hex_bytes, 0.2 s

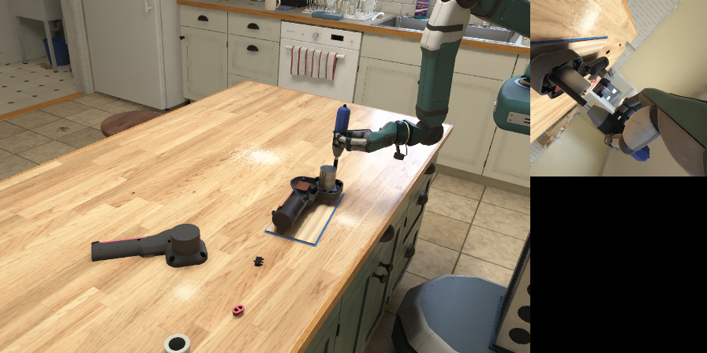R 223 471 1118, -91 1 41, -41 -2 -91, 26, tips 16 27 124, 24 67 125, 7 68 125. Base. Camera 653, 2 47 88, 100 -4 0

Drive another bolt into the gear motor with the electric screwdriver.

800800800800800800E218008008008008008007FD80B80C800800800
